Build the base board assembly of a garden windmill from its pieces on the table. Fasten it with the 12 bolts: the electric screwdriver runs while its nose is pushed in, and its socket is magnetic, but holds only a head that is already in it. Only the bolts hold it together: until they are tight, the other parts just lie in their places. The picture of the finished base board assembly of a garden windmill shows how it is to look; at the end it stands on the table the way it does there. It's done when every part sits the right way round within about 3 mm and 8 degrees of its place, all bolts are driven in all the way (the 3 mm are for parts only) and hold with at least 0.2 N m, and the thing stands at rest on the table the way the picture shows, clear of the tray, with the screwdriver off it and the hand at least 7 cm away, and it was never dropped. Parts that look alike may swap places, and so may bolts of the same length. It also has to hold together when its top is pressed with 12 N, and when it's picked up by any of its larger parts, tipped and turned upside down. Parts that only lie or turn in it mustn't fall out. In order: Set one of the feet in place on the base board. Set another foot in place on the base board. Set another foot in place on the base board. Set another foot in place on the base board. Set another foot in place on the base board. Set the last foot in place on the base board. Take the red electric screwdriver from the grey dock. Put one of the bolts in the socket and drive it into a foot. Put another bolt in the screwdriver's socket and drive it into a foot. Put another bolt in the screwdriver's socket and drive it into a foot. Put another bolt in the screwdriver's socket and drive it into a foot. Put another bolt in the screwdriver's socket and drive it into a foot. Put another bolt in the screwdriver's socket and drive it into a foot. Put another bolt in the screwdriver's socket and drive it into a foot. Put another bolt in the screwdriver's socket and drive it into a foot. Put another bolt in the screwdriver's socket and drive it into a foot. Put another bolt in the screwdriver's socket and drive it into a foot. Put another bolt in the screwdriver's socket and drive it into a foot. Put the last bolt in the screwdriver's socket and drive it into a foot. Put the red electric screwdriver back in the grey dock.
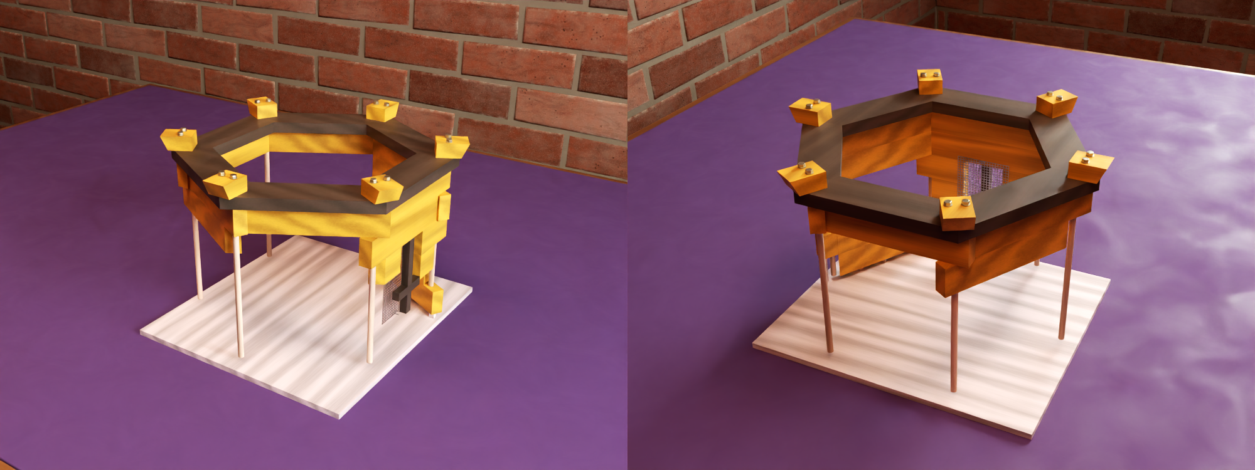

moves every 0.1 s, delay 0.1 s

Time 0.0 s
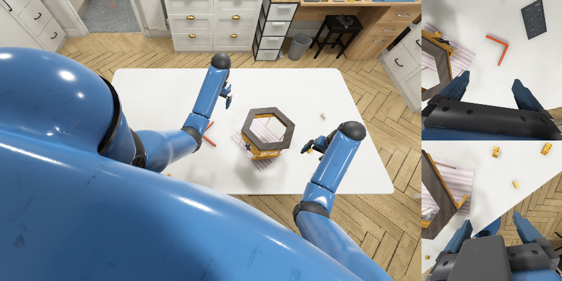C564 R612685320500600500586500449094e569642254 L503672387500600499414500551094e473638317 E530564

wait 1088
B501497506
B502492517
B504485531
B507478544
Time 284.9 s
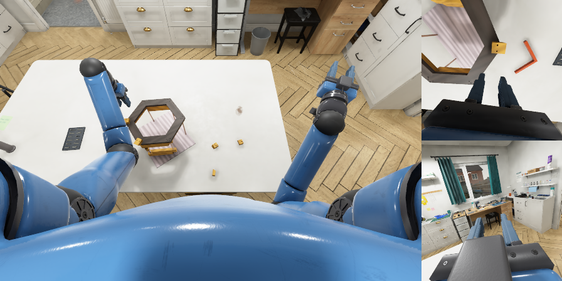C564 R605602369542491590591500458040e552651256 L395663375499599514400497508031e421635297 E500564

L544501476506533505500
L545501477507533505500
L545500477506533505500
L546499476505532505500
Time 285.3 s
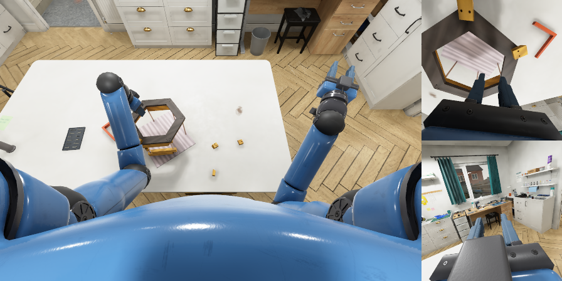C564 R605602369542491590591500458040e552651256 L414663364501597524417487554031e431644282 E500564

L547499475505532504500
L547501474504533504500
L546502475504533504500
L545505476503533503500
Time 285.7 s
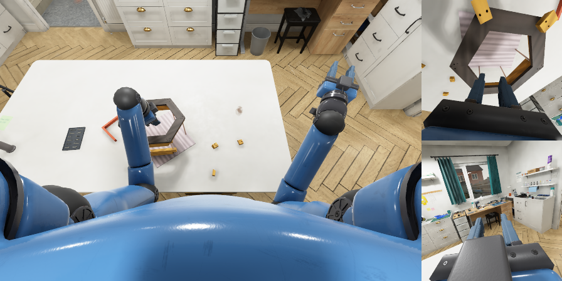C564 R605602369542491590591500458040e552651256 L434663353507595529454477586031e437649268 E500564

L542510476500533503500
L539517476498533503500
L537525477496533503500
L535530478494532504500
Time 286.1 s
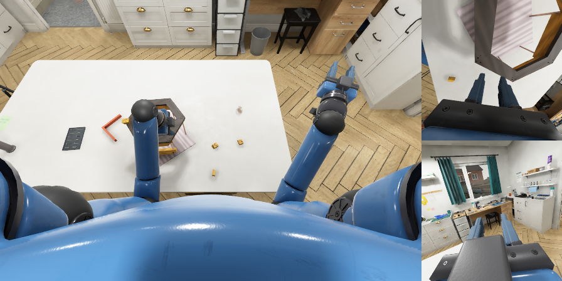C564 R605602369542491590591500458040e552651256 L451666344514595526496474597031e440651259 E500564

L533531479492532504500
L532532478491533503500
L531531479491533502500
L531530478491532501500
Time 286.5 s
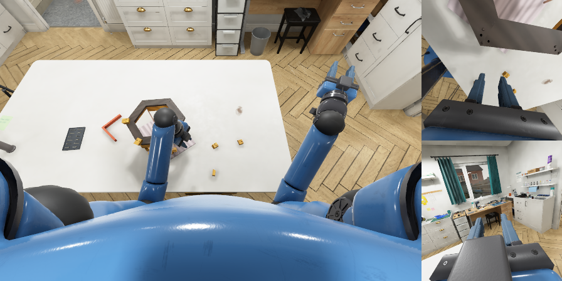C564 R605602369542491590591500458040e552651256 L468681333517598505550487585031e442651256 E500564

L531530478491532500500
L530530478491532499500
L529530478490532499500
L528530478489531499500
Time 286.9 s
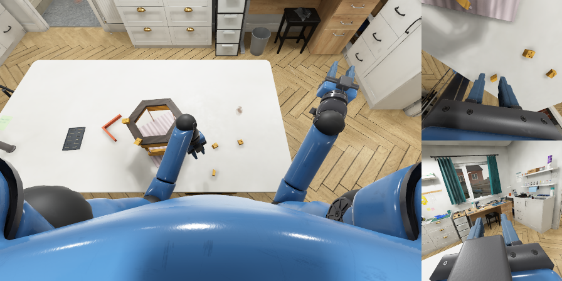C564 R605602369542491590591500458040e552651256 L481695323514598483585497552031e445651259 E500564

L527528480488531499500
L524525482487529499500
L521521484487525499500
L516516487489519499500
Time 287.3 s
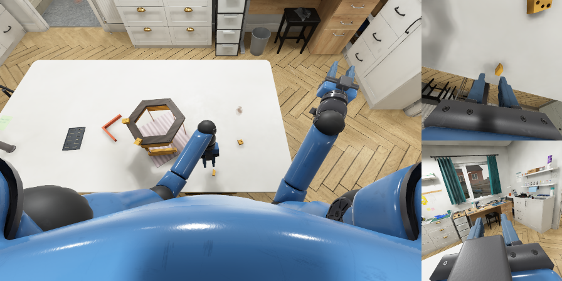C564 R605602369542491590591500458040e552651256 L493708314501592461600502507031e452649268 E500564

L510511491492512499500
L505506495496506499500
L502502498499503500500
hold
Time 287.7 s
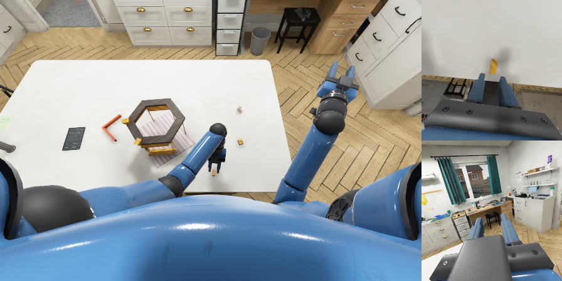C564 R605602369542492590591500458040e551651256 L498713310493586450599500486031e458646274 E500564

hold
hold
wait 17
L500500500
L500502500
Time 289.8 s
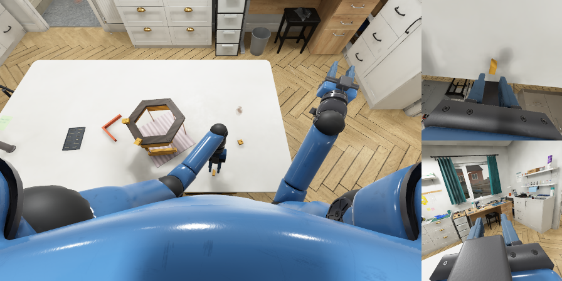C564 R605602369542491590591500458040e552651256 L498713310492587450599501485031e458646274 E500564

L500505501
L500509501500499500500
L500512500
L500514500
